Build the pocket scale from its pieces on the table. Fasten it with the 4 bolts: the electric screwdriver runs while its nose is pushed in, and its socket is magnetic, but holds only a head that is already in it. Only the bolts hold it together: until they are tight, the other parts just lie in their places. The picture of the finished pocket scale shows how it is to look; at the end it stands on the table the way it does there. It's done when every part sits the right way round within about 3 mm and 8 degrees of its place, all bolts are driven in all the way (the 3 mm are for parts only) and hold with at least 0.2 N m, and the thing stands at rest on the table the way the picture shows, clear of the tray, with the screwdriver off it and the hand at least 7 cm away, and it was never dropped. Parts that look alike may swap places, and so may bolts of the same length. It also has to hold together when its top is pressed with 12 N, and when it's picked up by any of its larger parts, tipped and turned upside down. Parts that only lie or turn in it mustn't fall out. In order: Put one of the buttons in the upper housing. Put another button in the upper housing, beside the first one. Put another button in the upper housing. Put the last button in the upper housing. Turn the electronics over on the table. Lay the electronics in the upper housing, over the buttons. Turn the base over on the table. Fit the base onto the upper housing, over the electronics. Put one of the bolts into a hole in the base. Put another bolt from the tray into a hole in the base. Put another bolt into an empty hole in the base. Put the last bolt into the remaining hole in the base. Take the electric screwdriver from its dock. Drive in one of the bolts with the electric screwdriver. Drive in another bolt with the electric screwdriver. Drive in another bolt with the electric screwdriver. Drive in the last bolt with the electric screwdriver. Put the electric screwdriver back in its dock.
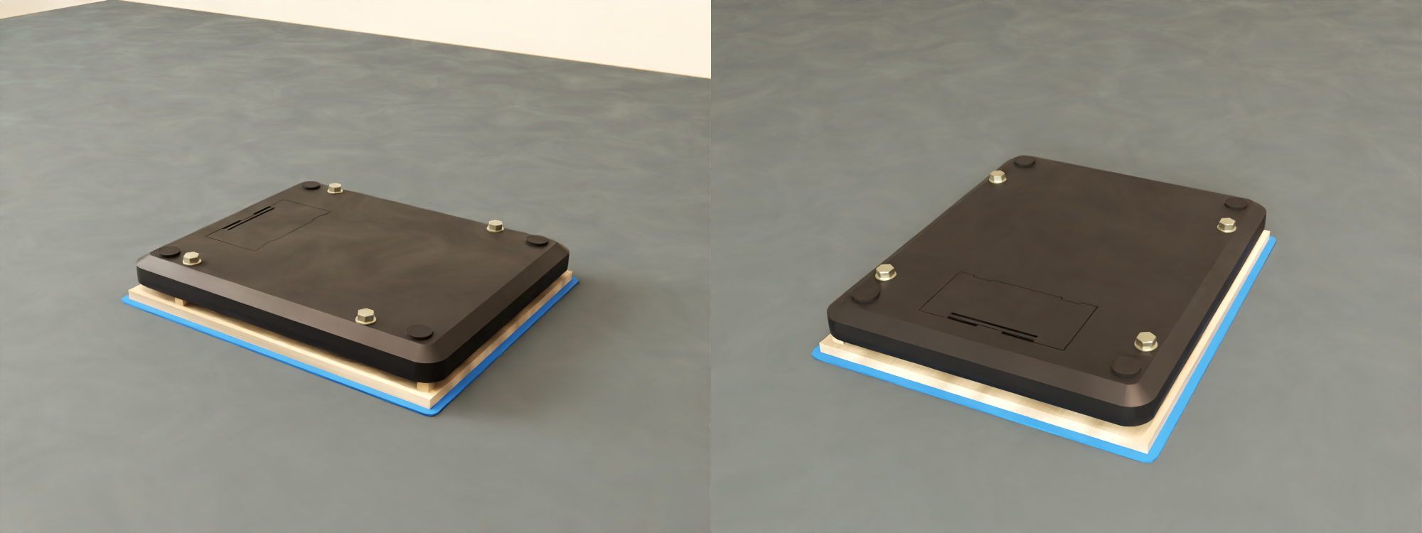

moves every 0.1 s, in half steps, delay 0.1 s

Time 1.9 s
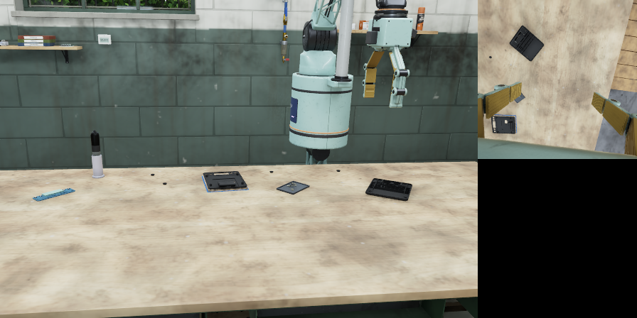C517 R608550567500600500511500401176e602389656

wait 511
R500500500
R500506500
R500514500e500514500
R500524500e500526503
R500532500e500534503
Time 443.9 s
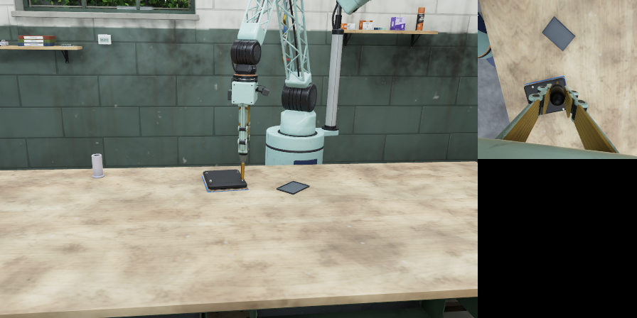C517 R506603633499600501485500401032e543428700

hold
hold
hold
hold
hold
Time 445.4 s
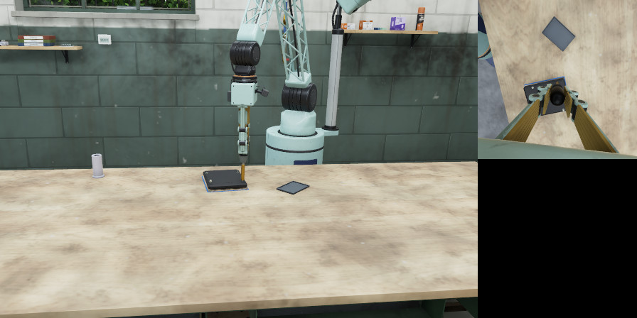C517 R506604633500600500485500401032e542428699

hold
R500506500
hold
hold
R500506500
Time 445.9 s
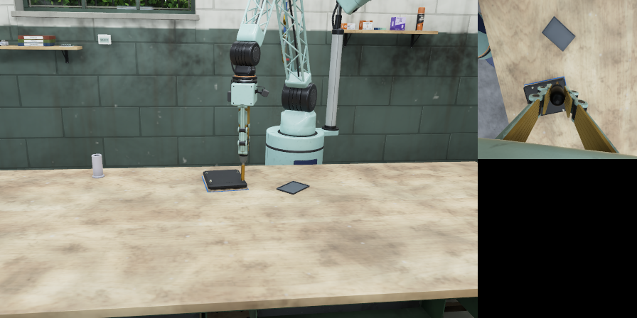C517 R506604633500600500485500401032e542428699

hold
hold
hold
R499504498
hold
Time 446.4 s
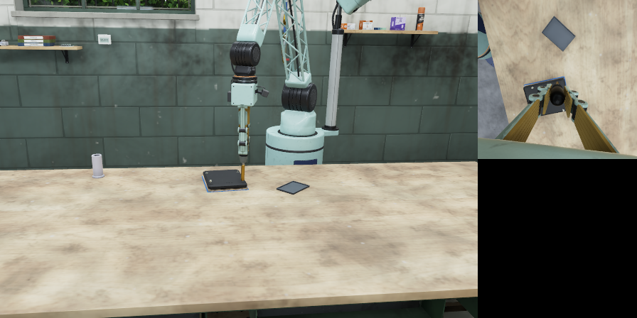C517 R506604633500600500485500401032e542428699

hold
hold
hold
hold
hold
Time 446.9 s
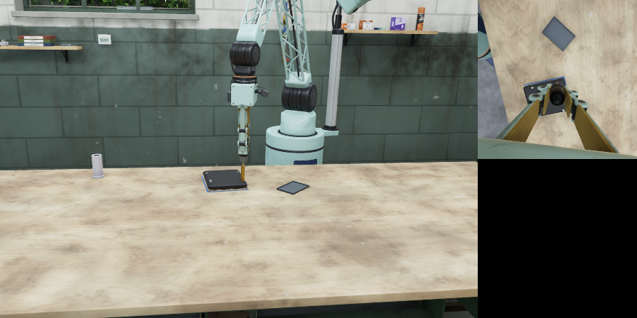C517 R506604633500600500485500401032e542428699

hold
hold
hold
hold
hold
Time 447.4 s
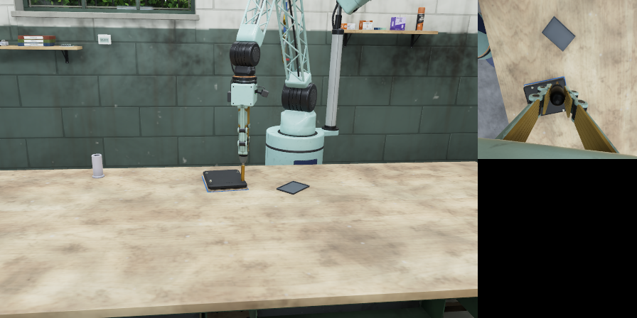C517 R506604633501600500485500401032e542428699

hold
R500506500
hold
hold
hold
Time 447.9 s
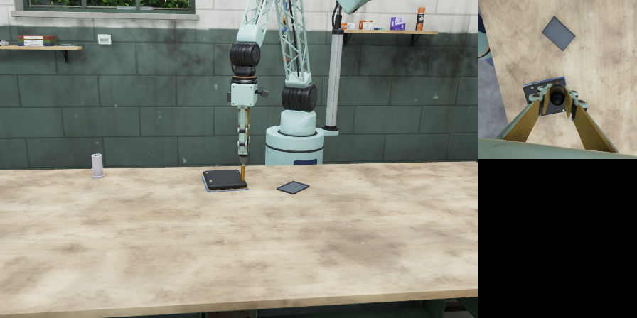C517 R506604633500600500485500401032e542428699

hold
hold
hold
hold
hold
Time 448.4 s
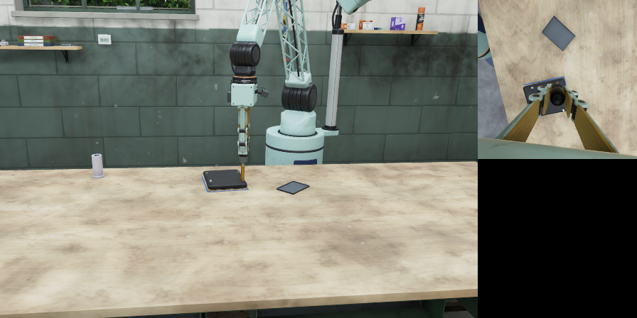C517 R506604633500600500485500401032e542428699

hold
hold
hold
hold
hold
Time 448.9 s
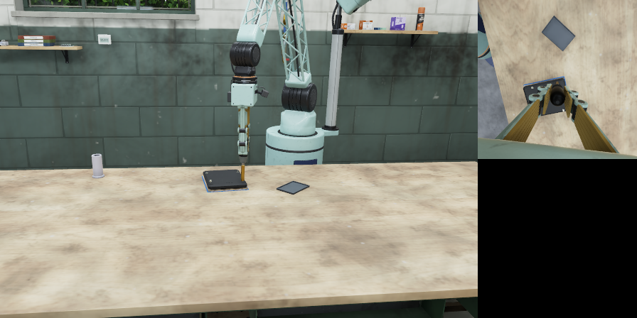C517 R506604633500600500485500401032e542428699

R499502498
R499498498
R500494500
R500488500
R498480501
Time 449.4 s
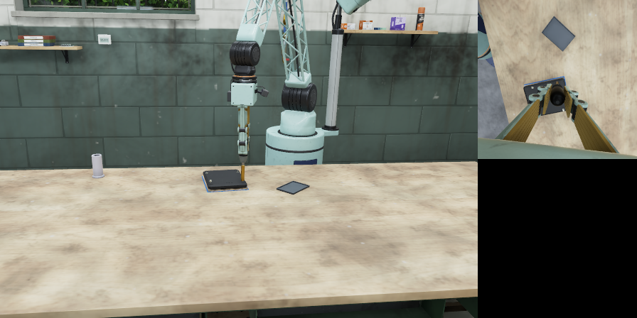C517 R506604633500600500485500401032e542428699

R486476498
R473480495
R451488490
R432494488
R418500486501500502500
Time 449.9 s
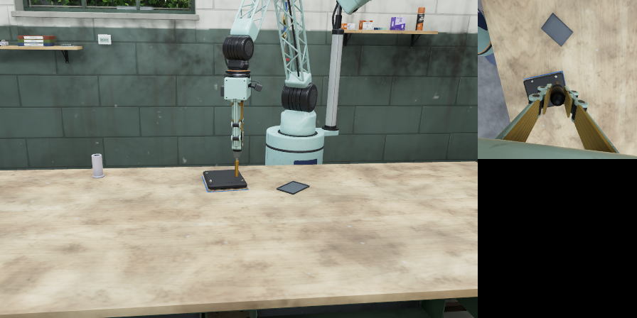C517 R498599632501600500485500401032e540427701

R416500486
R419498487
R426496488
R443498492
R462498494
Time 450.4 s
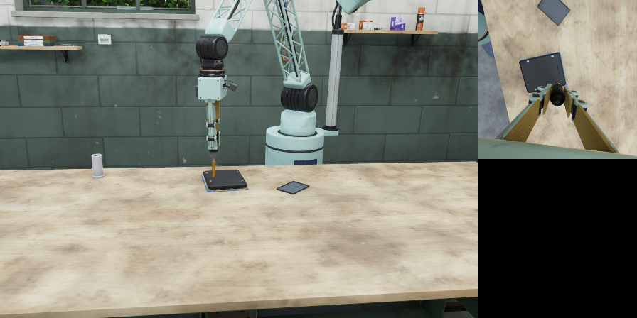C517 R477599628502600500485500401032e528433697

R480498496
R493498499
hold
hold
hold
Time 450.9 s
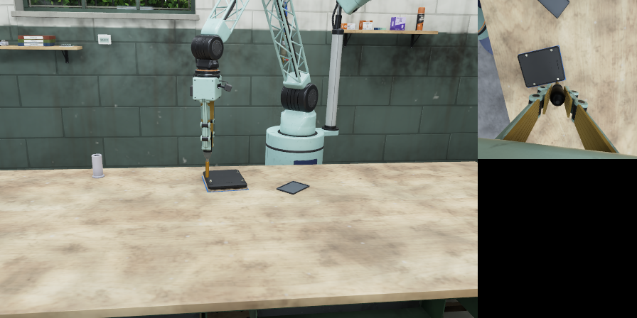C517 R473599628500600500485500401032e526434696

hold
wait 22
R504500498
R506502499
R510504498
R514506496
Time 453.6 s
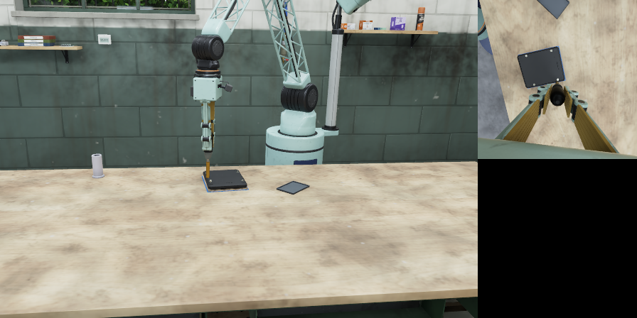C517 R474599628500600500485500401032e526434696

R513508494
R509510496
R504508498
R502506499
R500506500
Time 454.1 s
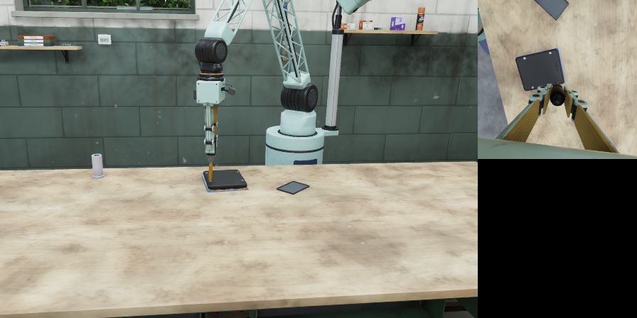C517 R476602627500600500485500401032e527434694

R500508500
R501506502
R500508500
R501508502
R501508502
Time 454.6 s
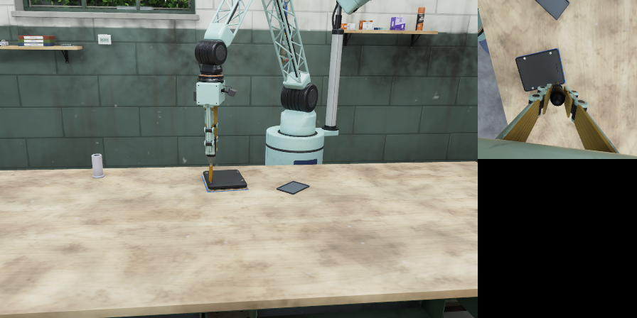C517 R476603627500600500485500401032e526435694

R500508500
hold
R497508499
R500508500
R500508500
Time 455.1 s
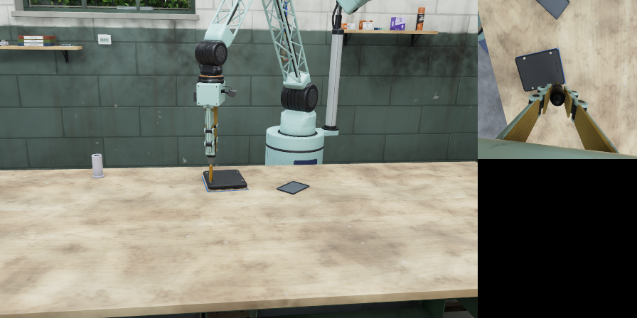C517 R476603627500600500485500401032e526435694

hold
R500508500
hold
hold
hold
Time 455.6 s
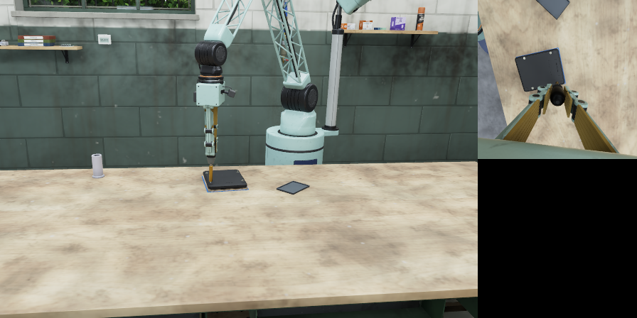C517 R476604627500600500485500401032e526435694

R500508500
hold
hold
R500508500
hold
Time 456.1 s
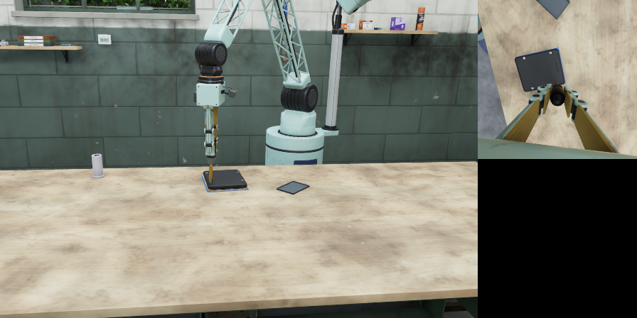C517 R476604627500600500485500401032e526435694

hold
hold
hold
hold
R502508499
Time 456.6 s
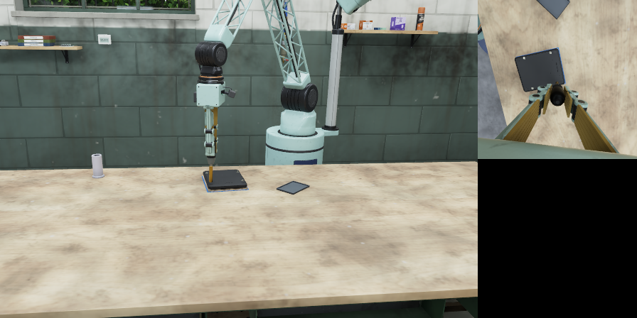C517 R476604627500600500485500401032e526435694

hold
R500508500
hold
hold
R502508499
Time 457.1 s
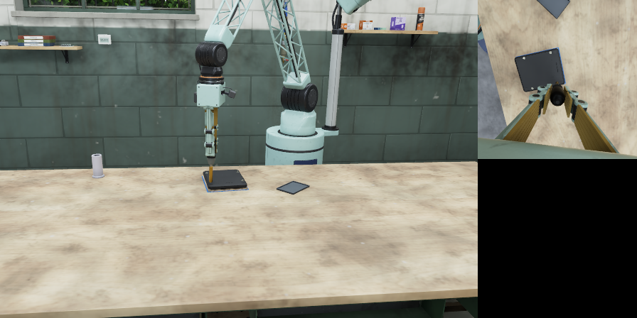C517 R476604627500600500485500401032e526435693

hold
hold
R500508500
hold
R499508498
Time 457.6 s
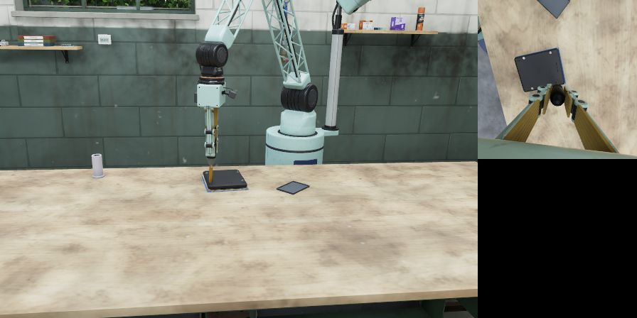C517 R476605627499600500485500401032e526435693

hold
hold
hold
hold
hold
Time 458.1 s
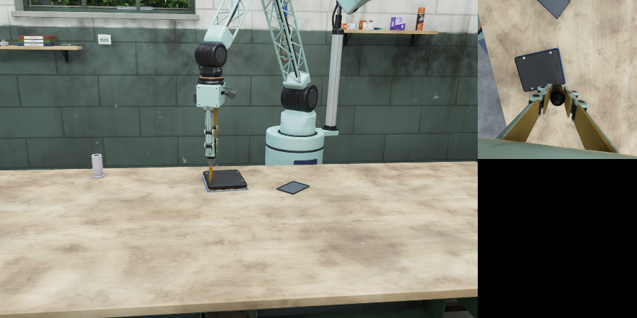C517 R476605627500600500486500401032e525436693

hold
hold
hold
hold
hold
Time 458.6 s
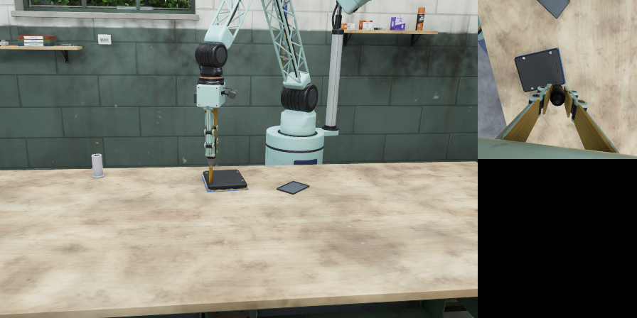C517 R476605627500600500485500401032e525436693

hold
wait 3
R500506500
R500502500
R500498500
R500494500
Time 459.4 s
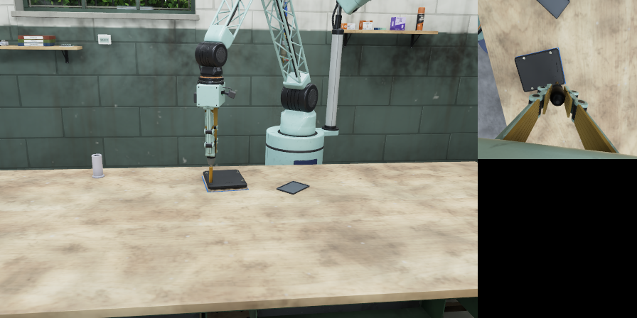C517 R476604627500600500485500401032e526435693

R500490500
R496484500
R487474501
R474470506
R456468510
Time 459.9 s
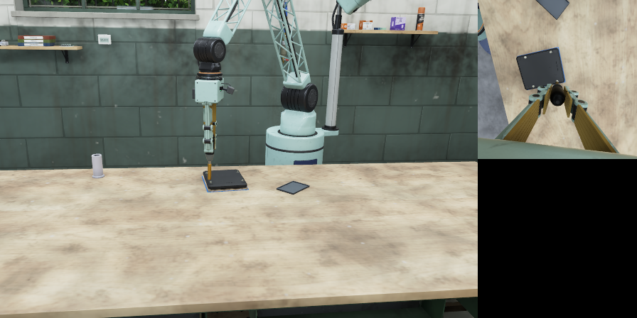C517 R474600627500600500485500401032e526434695

R436466515
R421466520
R410470525
R406472526
R404474526
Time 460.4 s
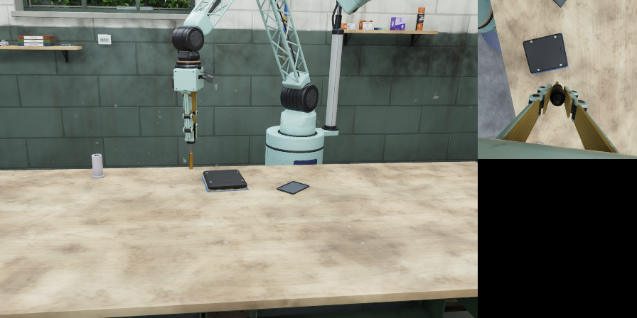C517 R454591633501600499485500401032e519434700

R404476526
R404478525
R401480525
R398480524
R398482524
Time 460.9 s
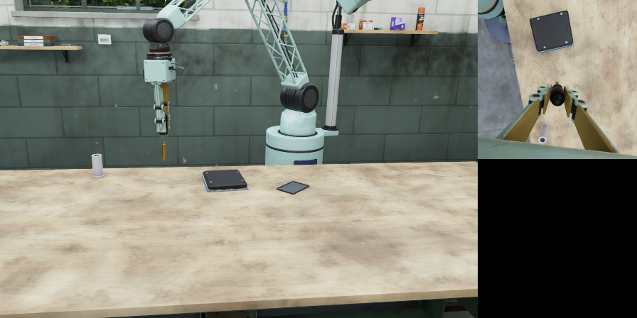C517 R427585640501600499485500401032e507439703

R398486524
R397490524
R397492526
R400492527
R402494526
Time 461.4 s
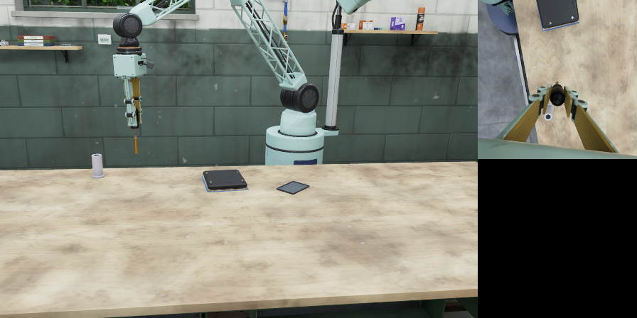C517 R399581647502600500486500401032e490448705

R400498523
R400500523
R401502525
R406504526
R420506522
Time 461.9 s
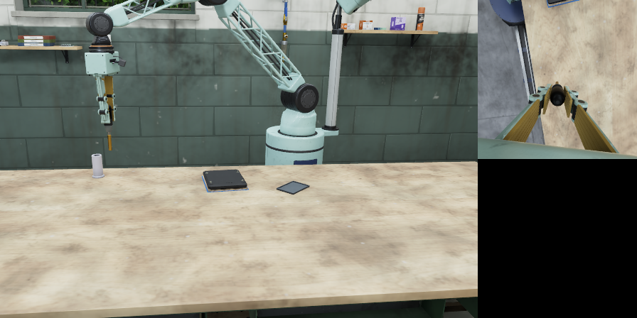C517 R372581654502600500485500401032e473461706

R437504516
R459502512
R477500507
R490500502
hold
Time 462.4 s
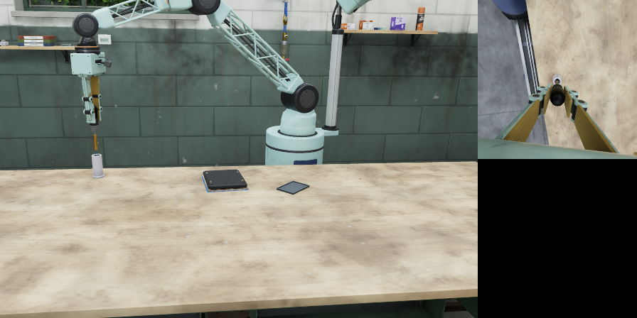C517 R359582657500600500485500401032e463470707

hold
hold
hold
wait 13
R502500499
R503504501
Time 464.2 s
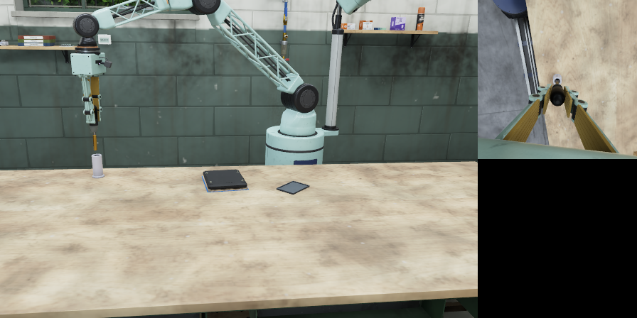C517 R359582657500600500485500401032e463470707

R504512498
R504520498
R503530496
R504536498
R504544498
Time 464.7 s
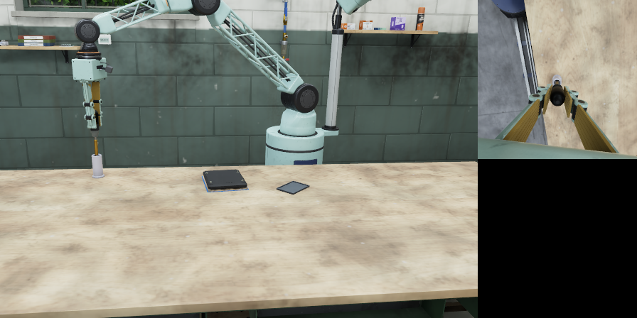C517 R360588657500600500485500401032e463471706

R500546500
R498548501
R499550503
R500546500
R500540500
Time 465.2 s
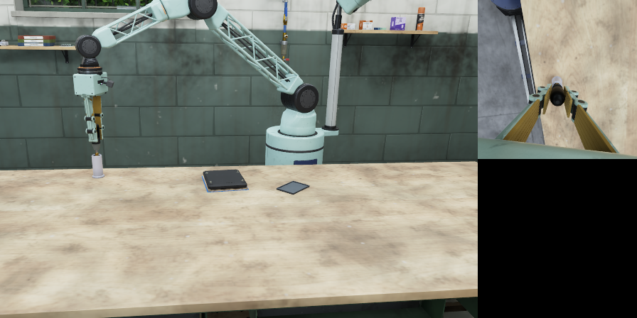C517 R360602657500600500485500401032e460475705

R500528500
R500516500
R500508500
R500506500
hold
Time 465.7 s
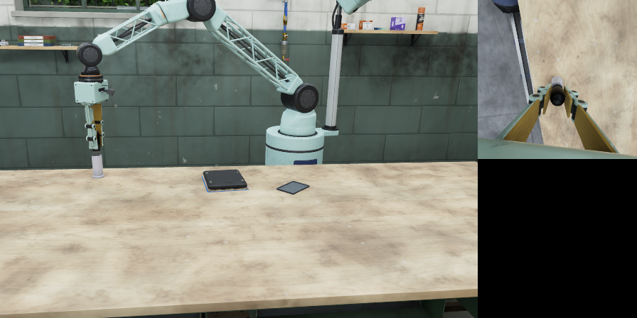C517 R359608657499600500485500401032e458477704

hold
hold
hold
hold
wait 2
R502502499499498498517
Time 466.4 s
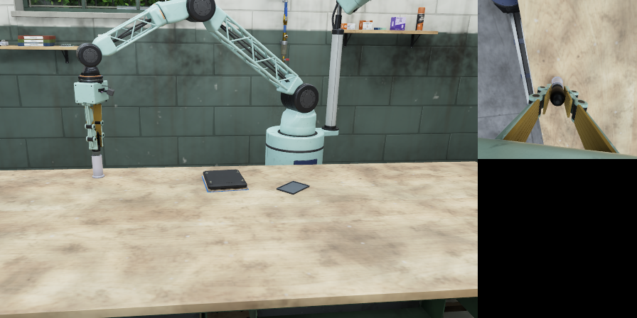C517 R359608657499600500485500401032e458477704

hold
hold
hold
hold
hold
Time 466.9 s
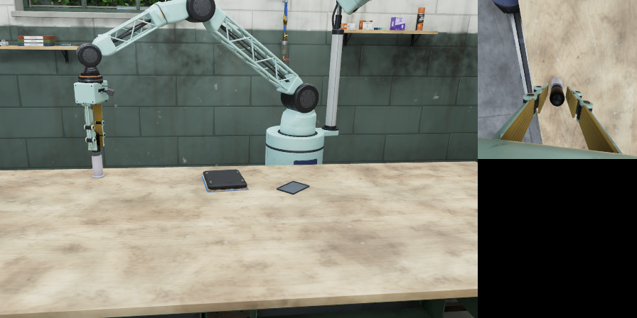C517 R360608657500600500486500401050e458477704

hold
R500494500
R500486500
R500470500
R498460501
R498450501
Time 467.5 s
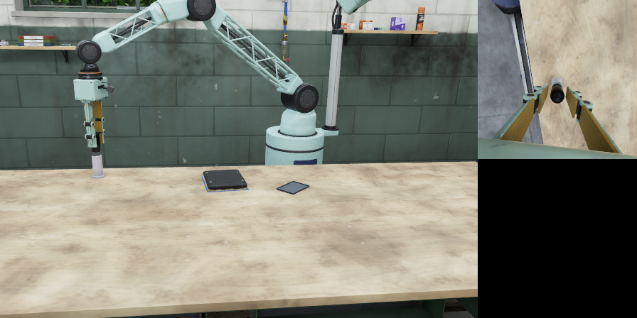C517 R360604657500600500486500401050e459476704

R500448500
R501446497
R499446498
R500448500
R500454500
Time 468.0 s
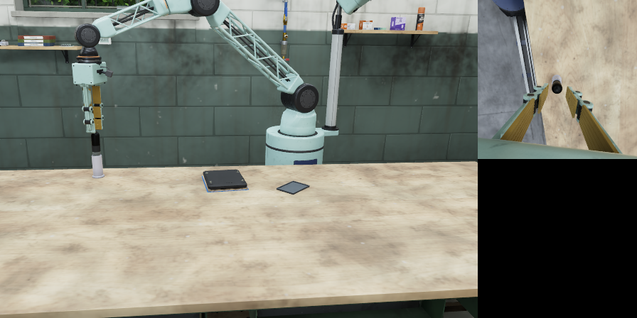C517 R360589657500600500486500401050e462472706

R500466500
R500480500
R501492502
hold
R500500500
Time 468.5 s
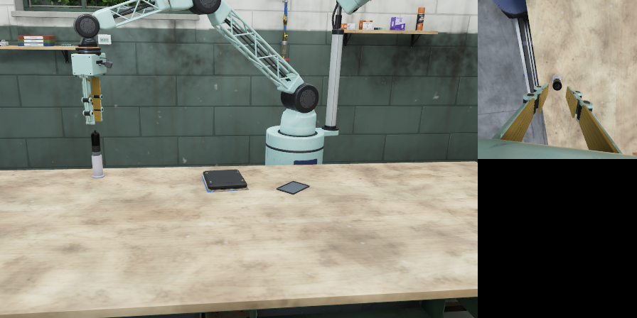C517 R360582657500600500486500401050e463469707

hold
hold
hold
hold
hold
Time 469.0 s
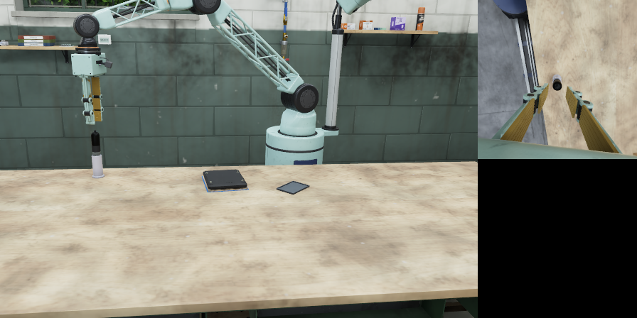C517 R360582657500600500486500401050e463470707

hold
hold
hold
hold
hold
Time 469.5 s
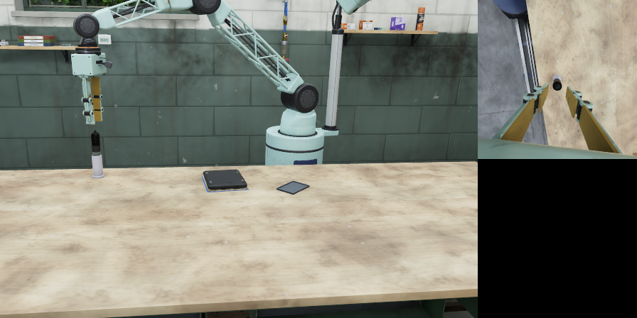C517 R360582657500600500486500401050e463470707

done
